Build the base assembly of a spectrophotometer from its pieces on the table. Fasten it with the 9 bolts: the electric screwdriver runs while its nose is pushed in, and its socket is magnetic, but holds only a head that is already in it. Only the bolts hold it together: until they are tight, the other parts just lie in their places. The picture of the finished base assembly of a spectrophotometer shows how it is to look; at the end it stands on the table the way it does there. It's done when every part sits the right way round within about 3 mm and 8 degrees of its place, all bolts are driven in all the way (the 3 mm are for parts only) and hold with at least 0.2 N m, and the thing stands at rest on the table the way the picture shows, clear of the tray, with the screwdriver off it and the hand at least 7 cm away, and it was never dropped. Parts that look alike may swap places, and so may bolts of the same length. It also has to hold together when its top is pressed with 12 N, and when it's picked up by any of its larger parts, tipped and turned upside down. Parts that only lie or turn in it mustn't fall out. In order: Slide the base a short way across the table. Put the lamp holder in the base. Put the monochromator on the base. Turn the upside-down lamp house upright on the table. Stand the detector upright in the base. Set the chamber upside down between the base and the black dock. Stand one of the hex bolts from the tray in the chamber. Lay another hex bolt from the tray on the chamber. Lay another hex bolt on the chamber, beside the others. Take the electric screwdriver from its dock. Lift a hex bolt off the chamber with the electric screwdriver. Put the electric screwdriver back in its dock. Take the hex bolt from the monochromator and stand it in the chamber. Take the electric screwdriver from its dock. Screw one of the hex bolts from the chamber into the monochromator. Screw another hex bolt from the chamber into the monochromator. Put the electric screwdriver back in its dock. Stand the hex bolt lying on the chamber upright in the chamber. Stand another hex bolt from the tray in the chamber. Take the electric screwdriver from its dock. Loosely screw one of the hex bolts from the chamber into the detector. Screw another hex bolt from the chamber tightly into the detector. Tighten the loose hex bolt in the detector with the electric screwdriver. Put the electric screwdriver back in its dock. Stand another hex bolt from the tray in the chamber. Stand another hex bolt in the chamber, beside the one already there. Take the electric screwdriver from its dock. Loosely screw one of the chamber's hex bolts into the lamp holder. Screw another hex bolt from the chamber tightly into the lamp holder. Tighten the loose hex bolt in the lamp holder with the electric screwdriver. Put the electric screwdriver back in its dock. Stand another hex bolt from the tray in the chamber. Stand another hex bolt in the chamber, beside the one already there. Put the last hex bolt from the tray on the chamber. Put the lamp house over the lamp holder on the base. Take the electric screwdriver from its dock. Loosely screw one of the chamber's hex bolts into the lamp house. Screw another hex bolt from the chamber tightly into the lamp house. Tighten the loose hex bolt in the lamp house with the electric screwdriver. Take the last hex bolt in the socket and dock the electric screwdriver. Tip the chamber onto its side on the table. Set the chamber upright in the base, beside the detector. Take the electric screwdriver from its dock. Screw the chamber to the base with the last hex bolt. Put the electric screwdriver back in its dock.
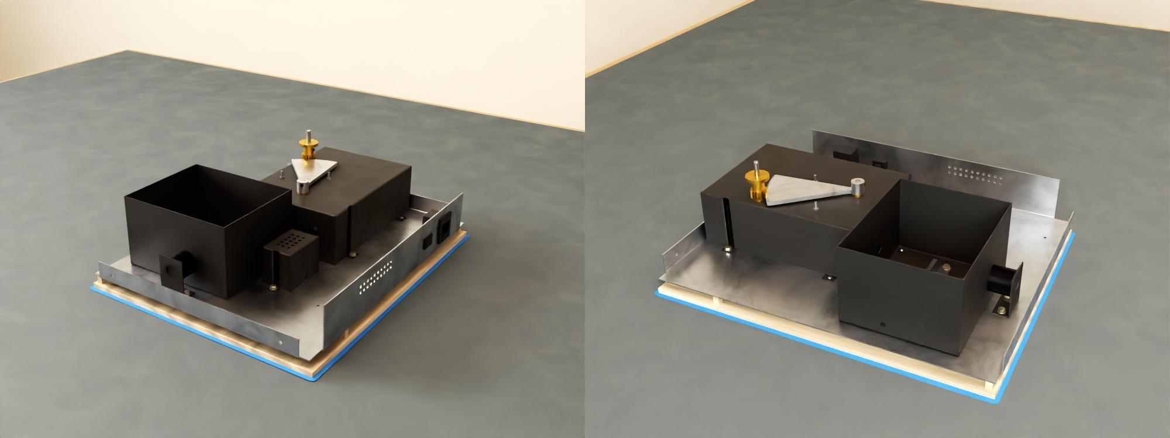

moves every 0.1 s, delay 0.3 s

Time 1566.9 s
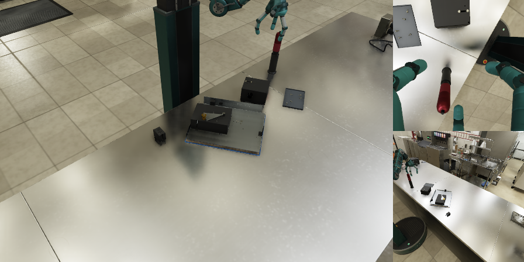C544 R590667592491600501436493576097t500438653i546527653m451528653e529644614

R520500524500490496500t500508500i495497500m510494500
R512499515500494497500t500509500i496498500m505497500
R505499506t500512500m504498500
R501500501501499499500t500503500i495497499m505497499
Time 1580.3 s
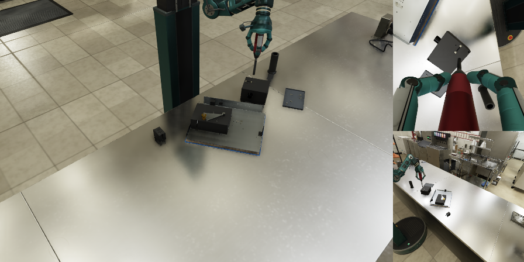C544 R567675559500600500520500598028t500478652i521512651m481511652e521645609

Rm532481478
Rm532481478
Rm532481478
Rm532481478
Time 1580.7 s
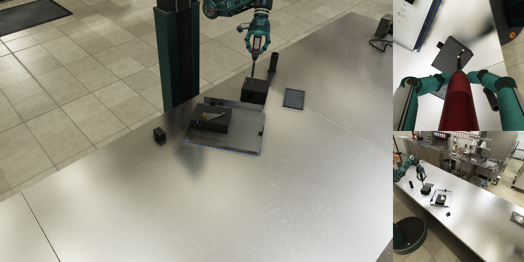C544 R566675557500600500523500597028t500478652i521512651m481511652e521645609

Rm532481478
Rm532481478
Rm532480478
Rm532480478
Rm532480478
Rm532480478
Rm532480478
Rm532480478
Rm532480478
Rm532480478
Rm532480478
Rm532480478
Rm532480478
Rm532480478
Rm532480478
Rm532480478
Rm532480478
Rm532480478
Rm532480478
Rm532480477
Rm532480477
Rm532480478
Rm532480478
Rm532480478
Rm532480477
Rm532480477
Rm532480478
Rm532480478
Rm532480478
Rm532480477
Rm532480477
Rm532480477
R499500500m532480478
R499506499m532480478
R500512499m532480477
R500513499m532480477
R500510499m532480477
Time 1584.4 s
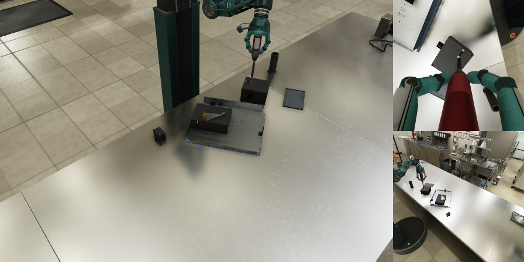C544 R566676557500600500523500597028t500478652i521512651m481511652e521646609

Rm532480478
R499501500m532480478
Rm532480477
Rm532480477
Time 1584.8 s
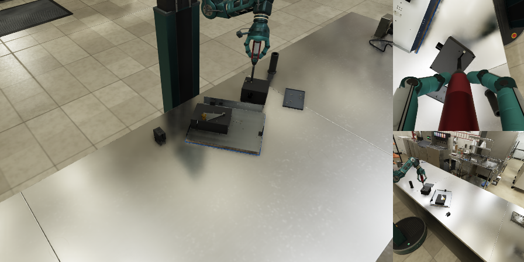C544 R566681557500600500523500597028t500478652i521512651m481511652e520646610

Rm532480477
Rm532480478
Rm532480478
Rm532480477
R500500500m532480477
R501501500m532480477
R501502500m532480477
R500501500m531480478
Ri468481478m531480478
